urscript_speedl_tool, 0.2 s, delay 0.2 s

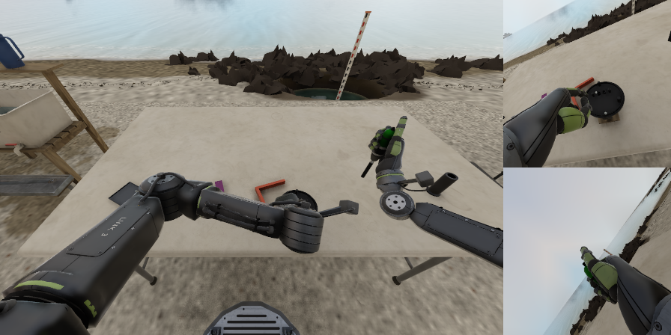R 344 294 449, -54 -26 80, 84 -25 49, 0, tips 65 95 79, 22 45 80, 5 35 68, -11 32 65, -29 47 75. L 123 472 257, 25 97 6, 22 0 -98, 0, tips 33 -78 94, 29 -110 122, 6 -41 64, -10 -38 59, -22 -38 55. Base. Head 0 45. Camera 585, 0 71 71, 100 0 0

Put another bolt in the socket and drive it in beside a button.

speedl(in_tool([-0.093, -0.030, -0.033, 0.00, -0.02, 0.03]), a=5) # right
rq_move(255) # right
set_thumb([0.000, 0.000, 0.000]) # right
set_index([0.000, 0.000, 0.000]) # right
set_middle([0.000, 0.000, 0.000]) # right
set_ring([0.000, 0.000, 0.000]) # right
set_little([0.000, 0.000, 0.000]) # right
speedl(in_tool([0.000, 0.000, 0.000, 0.00, 0.00, 0.00]), a=5) # left
rq_move(255) # left
set_thumb([0.000, 0.000, 0.000]) # left
set_index([0.000, 0.000, 0.000]) # left
set_middle([0.000, 0.000, 0.000]) # left
set_ring([0.000, 0.000, 0.000]) # left
set_little([0.000, 0.000, 0.000]) # left
set_base([0.000, 0.000, 0.00])
set_head([0.00, 0.00])
